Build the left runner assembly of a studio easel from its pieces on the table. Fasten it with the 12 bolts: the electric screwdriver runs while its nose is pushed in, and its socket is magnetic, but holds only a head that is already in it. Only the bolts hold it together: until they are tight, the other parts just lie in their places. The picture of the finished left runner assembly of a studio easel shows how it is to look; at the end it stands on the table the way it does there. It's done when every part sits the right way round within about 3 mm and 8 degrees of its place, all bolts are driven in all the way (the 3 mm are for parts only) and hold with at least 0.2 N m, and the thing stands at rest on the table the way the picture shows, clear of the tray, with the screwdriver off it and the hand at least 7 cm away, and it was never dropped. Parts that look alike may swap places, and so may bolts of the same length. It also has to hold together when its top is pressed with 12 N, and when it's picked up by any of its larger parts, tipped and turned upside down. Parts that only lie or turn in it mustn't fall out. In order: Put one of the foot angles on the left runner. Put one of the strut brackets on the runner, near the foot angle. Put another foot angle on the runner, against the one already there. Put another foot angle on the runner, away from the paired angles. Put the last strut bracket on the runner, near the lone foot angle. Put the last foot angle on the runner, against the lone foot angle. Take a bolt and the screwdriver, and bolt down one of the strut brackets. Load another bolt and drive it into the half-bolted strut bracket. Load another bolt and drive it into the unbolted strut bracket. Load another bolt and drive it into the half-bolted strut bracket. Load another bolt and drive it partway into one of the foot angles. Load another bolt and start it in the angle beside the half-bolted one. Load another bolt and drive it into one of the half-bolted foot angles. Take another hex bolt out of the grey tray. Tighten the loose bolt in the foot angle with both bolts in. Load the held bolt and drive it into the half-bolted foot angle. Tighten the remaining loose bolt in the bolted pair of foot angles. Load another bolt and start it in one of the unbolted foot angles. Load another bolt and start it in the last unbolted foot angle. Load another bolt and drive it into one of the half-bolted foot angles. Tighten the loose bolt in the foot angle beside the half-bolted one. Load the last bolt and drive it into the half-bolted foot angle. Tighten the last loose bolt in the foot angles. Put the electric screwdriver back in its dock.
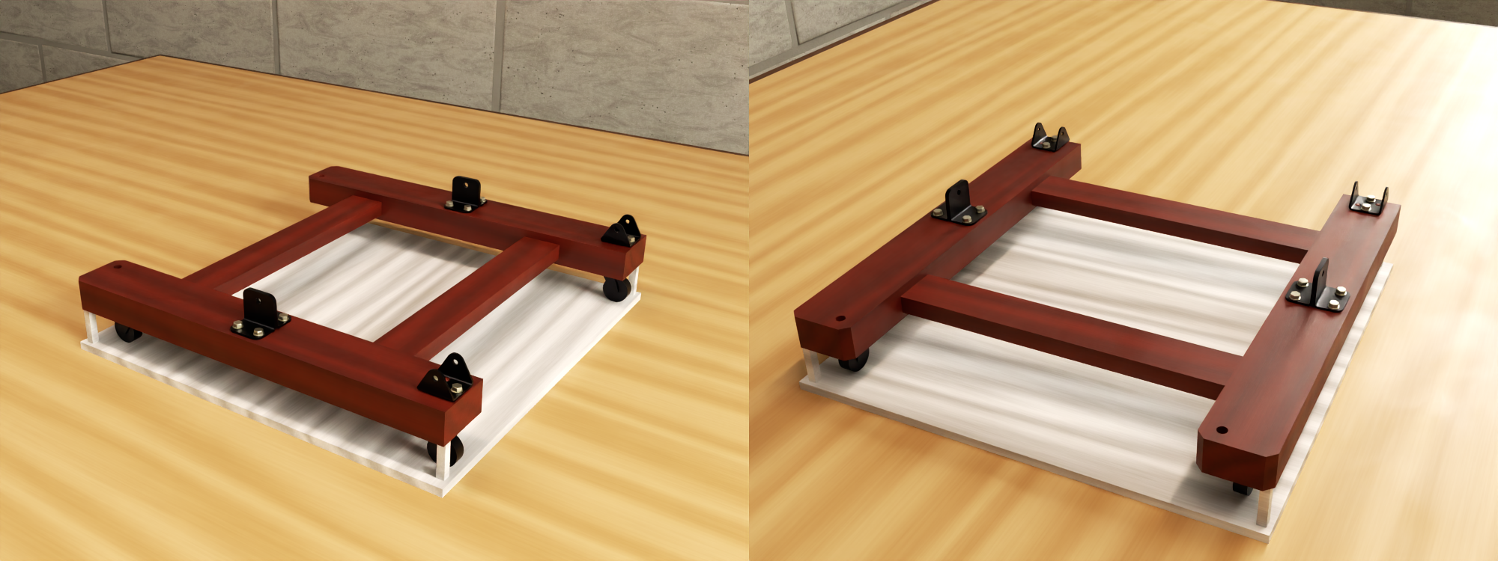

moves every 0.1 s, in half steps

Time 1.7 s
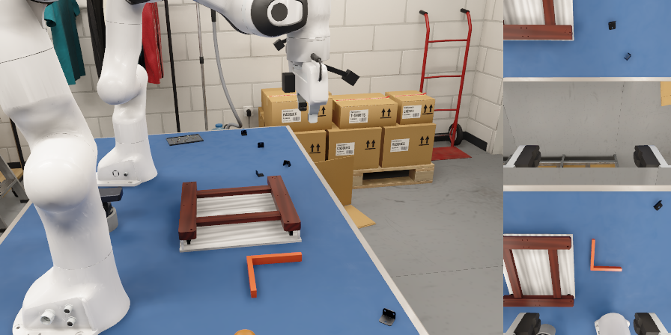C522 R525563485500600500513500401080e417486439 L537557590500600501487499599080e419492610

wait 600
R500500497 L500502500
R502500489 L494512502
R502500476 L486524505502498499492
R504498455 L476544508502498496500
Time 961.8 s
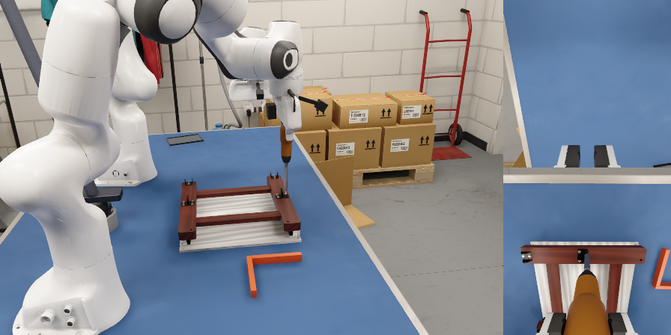C522 R517591535502600500513499401035e454498442 L497604647501600493401500487012e404487615

L476500528517500503500
hold
L495502504
L497502500501500502500
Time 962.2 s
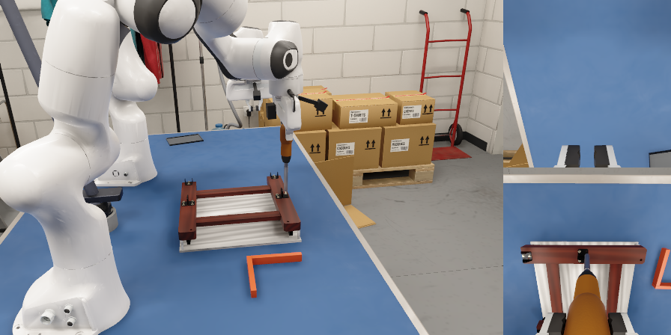C522 R517591535502600500513499401035e454498442 L494604651501600500401501487012e402487613

hold
L500500500
hold
hold
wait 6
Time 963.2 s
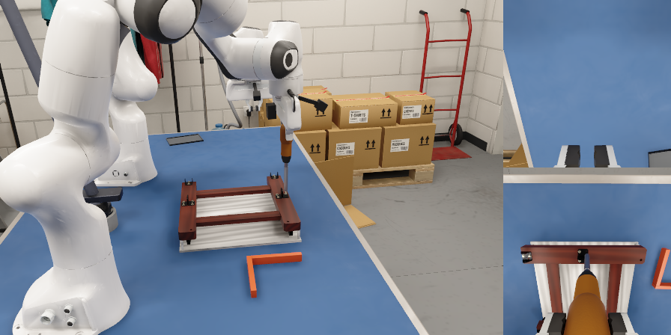C522 R517591535502600500513499401035e454498442 L494604651500600500401500487012e403487613

hold
hold
hold
hold
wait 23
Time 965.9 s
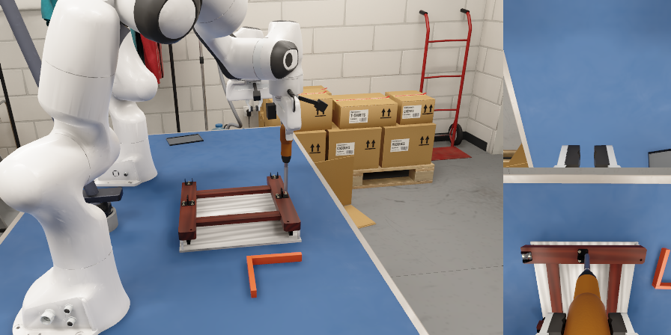C522 R517591535502600500513499401035e454498442 L494604651500600500401500487012e403487613

R503504500
R506510501501500502500
R506512501
R503508500
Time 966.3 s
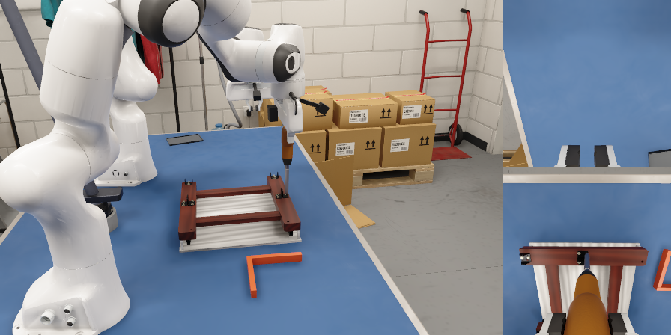C522 R518593535502600500513500401035e455499442 L494604651500600500401500487012e402487613

R500504503
R500504500
hold
R502502499
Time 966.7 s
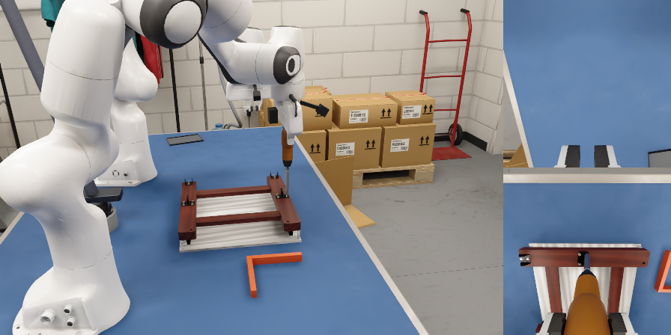C522 R518594535502600500513500401035e456499442 L494604651500600500401500487012e402487613

R500504500
R500504500
R500504500
hold
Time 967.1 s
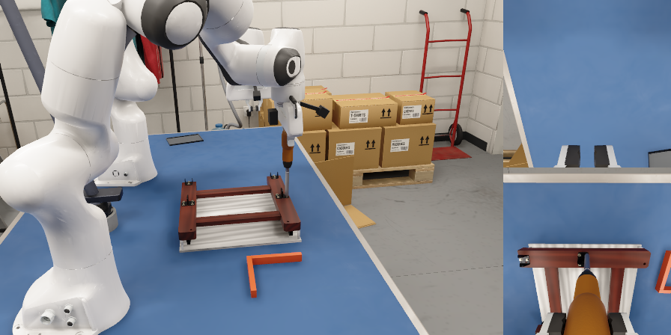C522 R518595535502600500513500401035e456500442 L494604651500600500401500487012e402487613

hold
R500500500
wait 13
R500502500
R499508498
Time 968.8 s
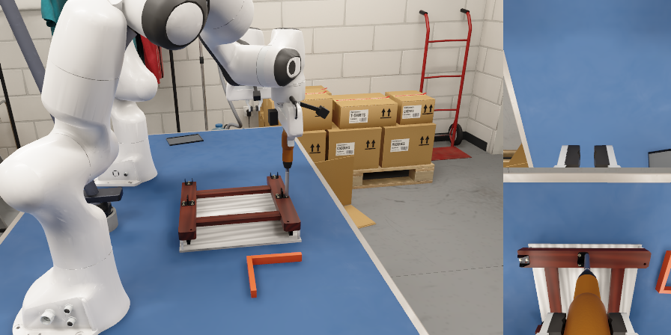C522 R518595535501600500513500401035e457500442 L494604651500600500401500487012e403487613

R499512498
R500512500
hold
hold
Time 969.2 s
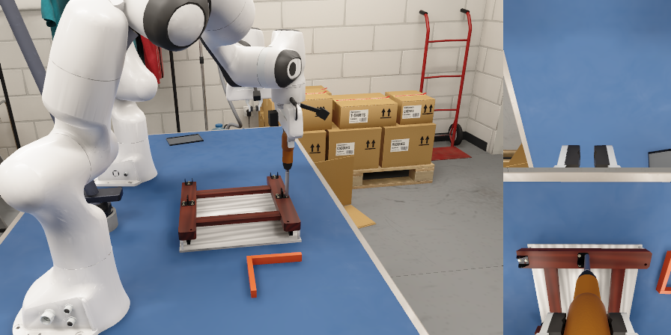C522 R518596535501600500513500401035e457500442 L494604651500600500401500487012e403487613

hold
hold
hold
R500508500
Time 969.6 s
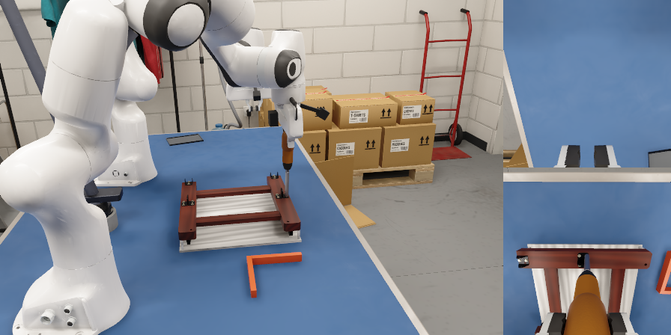C522 R518596535501600500513500401035e457500442 L494604651500600500401500487012e403487613

hold
hold
R499508498
hold
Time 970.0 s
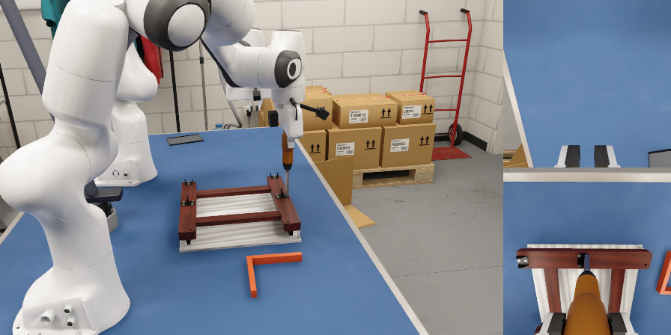C522 R518597535501600500513500401035e457500442 L494604651500600500401500487012e403487613

hold
hold
hold
R498508501
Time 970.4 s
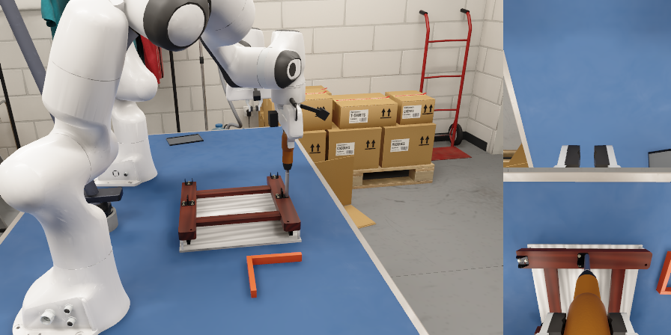C522 R518597535501600500513500401035e457500442 L494604651500600500401500487012e403487613

hold
hold
hold
hold
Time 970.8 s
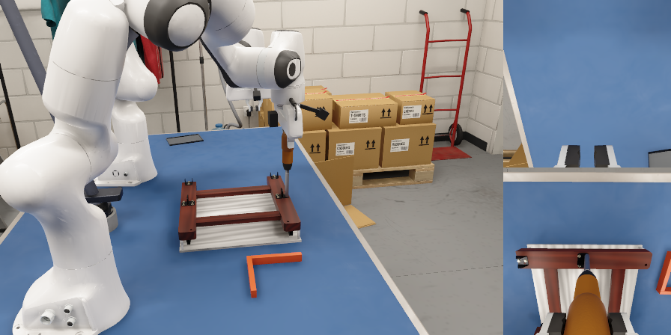C522 R518597535502600500513500401035e457500442 L494604651500600500401500487012e403487613

R499508498
hold
hold
R500508500
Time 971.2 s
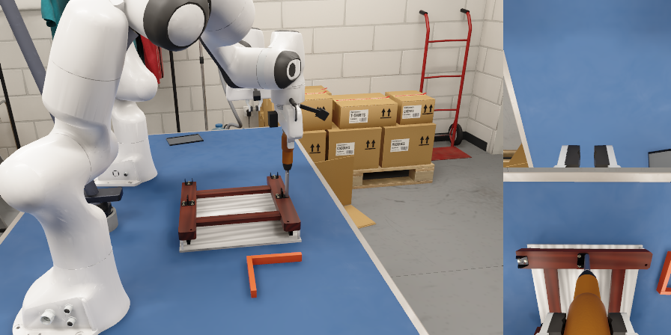C522 R518597535502600500513500401035e457500442 L494604651500600500401500487012e403487613

hold
hold
hold
hold
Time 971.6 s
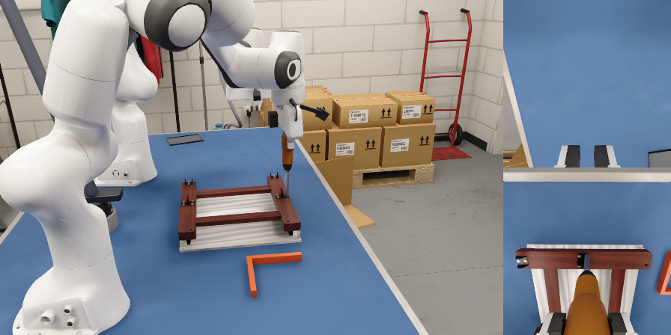C522 R518597535501600500513500401035e457500442 L494604651500600500401500487012e403487613

hold
hold
hold
hold
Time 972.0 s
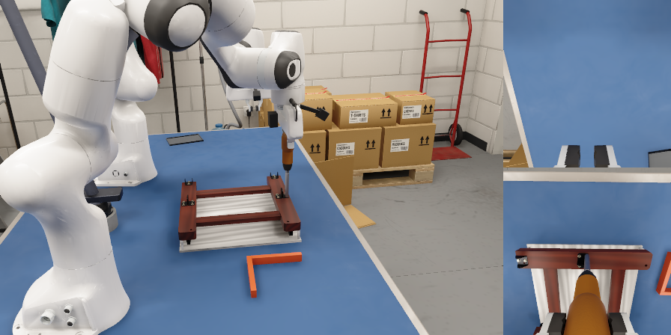C522 R518597535502600500514500401035e457500442 L494604651500600500401500487012e403487613

hold
hold
hold
hold
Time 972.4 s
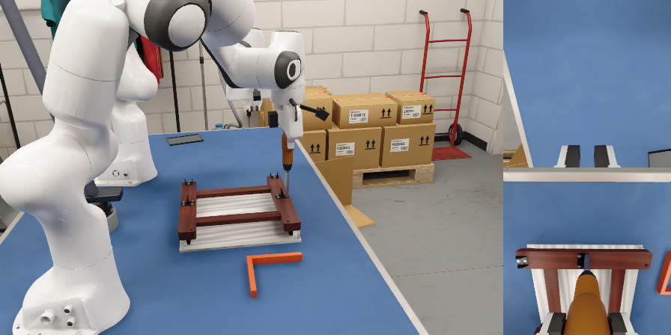C522 R518597535502600500513500401035e457500442 L494604651500600500401500487012e403487613

hold
hold
hold
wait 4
R499504498
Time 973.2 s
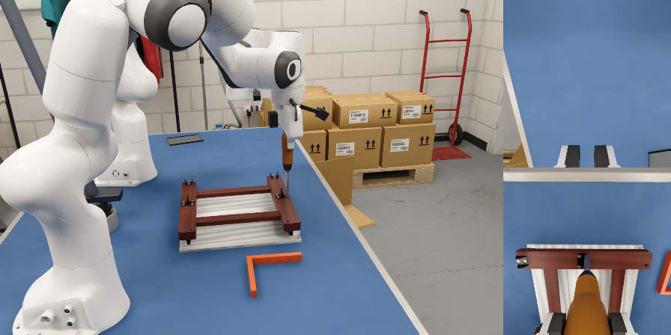C522 R518597535502600500513500401035e457500442 L494604651500600500401500487012e403487613

R496500498502500499500
R496494498500500497500
R497488500
R498484501
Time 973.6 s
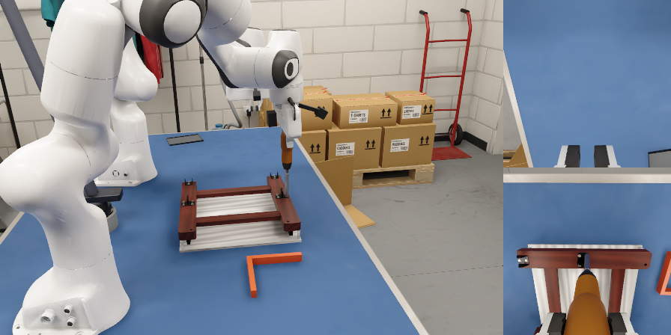C522 R518596535503600501513500401035e456499442 L494604651500600500401500487012e403487613

R500482500
R500488503e502500496
R500494510
R499498518
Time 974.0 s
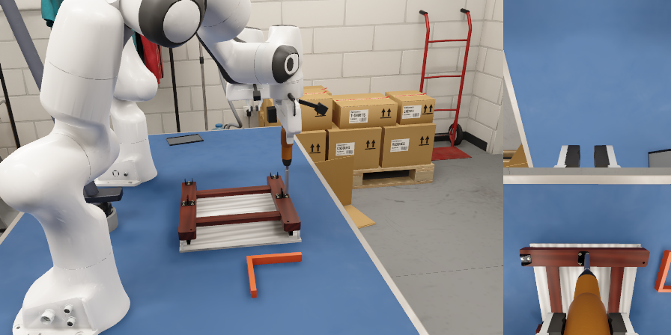C522 R518594536503600500513500401035e456499442 L494604651500600500401500487012e402487613

R497500522
R500502517498500501500
R500506510
R500510503
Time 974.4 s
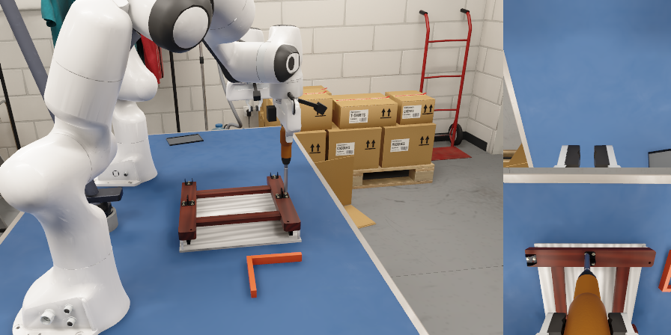C522 R517594539502600499513499401035e458501444 L494604651500600500401500487012e402487613

R500512500502500499500
R500510500
R500510500
R500512500
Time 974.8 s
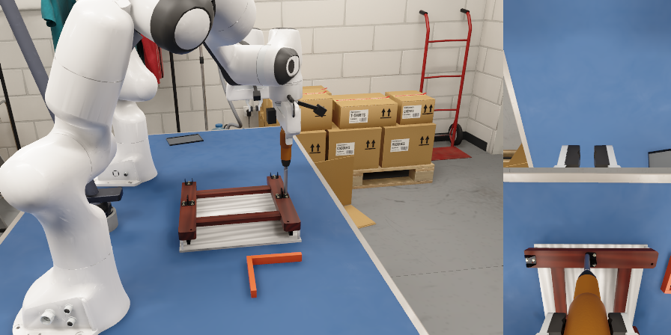C522 R517596540502600500513499401035e459501444 L494604651500600500401500487012e402487613

hold
hold
R500508500
hold
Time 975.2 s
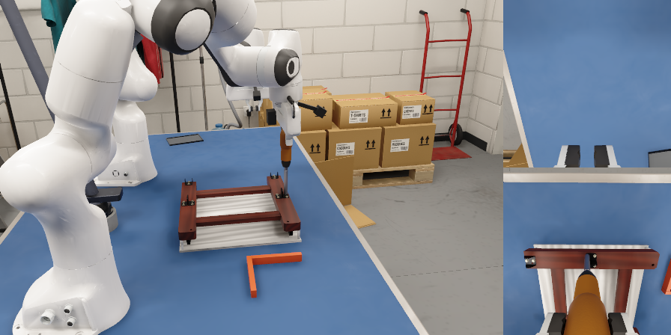C522 R517597540503600500514499401035e459502444 L494604651500600500401500487012e403487613

hold
hold
hold
R499508498
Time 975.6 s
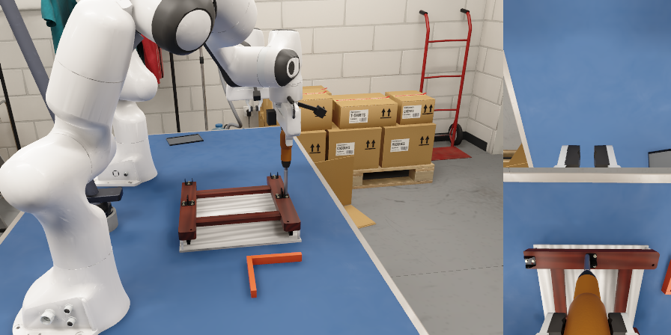C522 R517597540502600500514499401035e459502444 L494604651500600500401500487012e403487613

hold
R500508500
R500510500
hold
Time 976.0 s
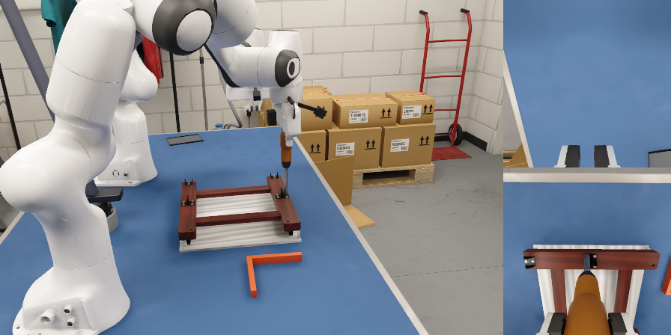C522 R518597540502600500514499401035e459502444 L494604651500600500401500487012e403487613

hold
hold
hold
hold
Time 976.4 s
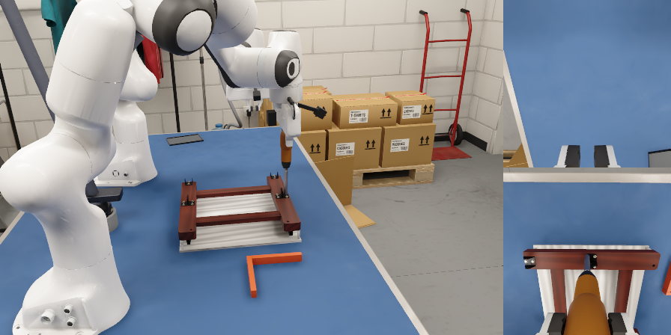C522 R518597540502600500514499401035e459502444 L494604651500600500401500487012e403487613

hold
hold
hold
hold
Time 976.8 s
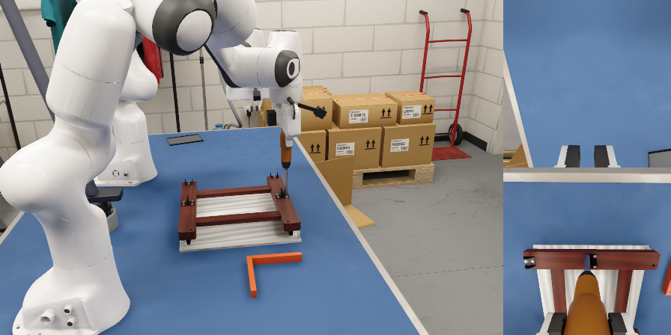C522 R517597540502600500514499401035e459502444 L494604651500600500401500487012e403487613

hold
hold
hold
hold
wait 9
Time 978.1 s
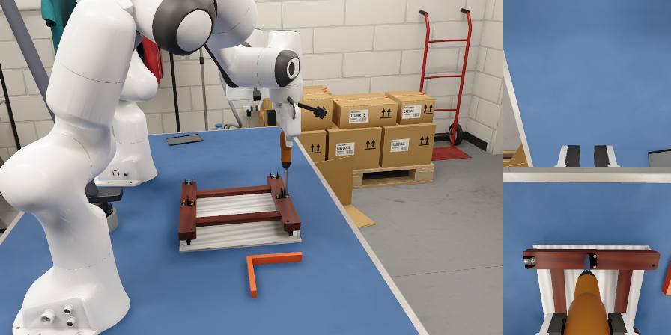C522 R517597540502600500514499401035e459502444 L494604651500600500401500487012e403487613

hold
hold
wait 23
R499504498
R499500498
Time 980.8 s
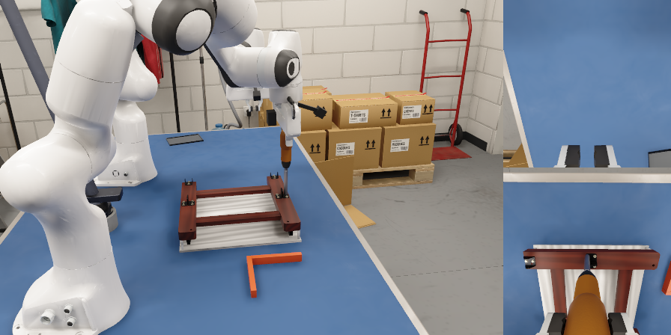C522 R517597540503600500513499401035e459502444 L494604651500600500401500487012e403487613

R499494498
R500488500
R500480500
R500466500
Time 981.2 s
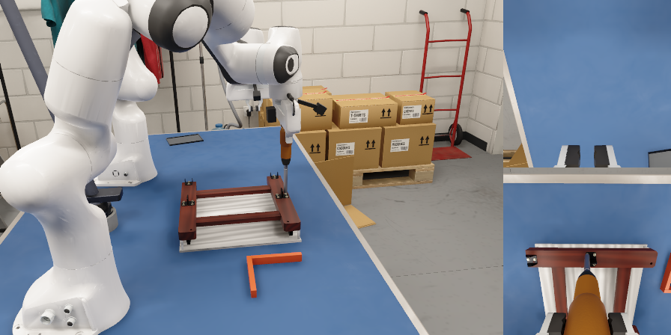C522 R517595540503600500513500401035e458501444 L494604651500600500401500487012e403487613

R500462500
R499470496
R498474487
R497472465e467478482
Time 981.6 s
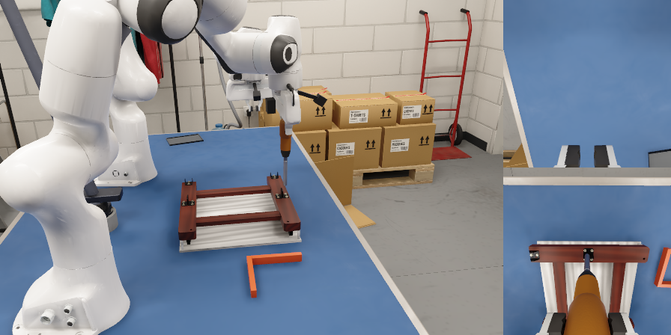C522 R517588537503600500513500401035e454498443 L494604651500600500401500487012e403487613

R494466445
R492472422
R487480412e369454532
R488494410e341468588
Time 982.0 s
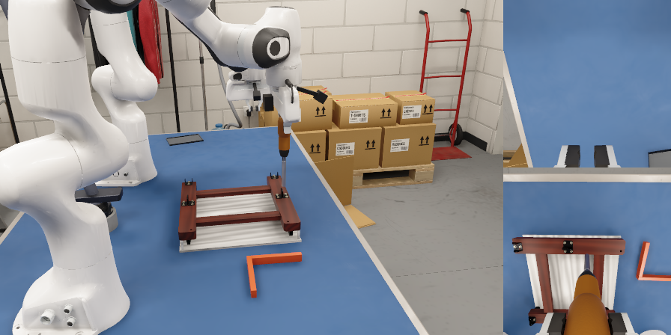C522 R515583521502600501514501401035e435490443 L494604651500600500401500487012e403487613

R488500417e353490601
R492492412
R487492402
R487490395
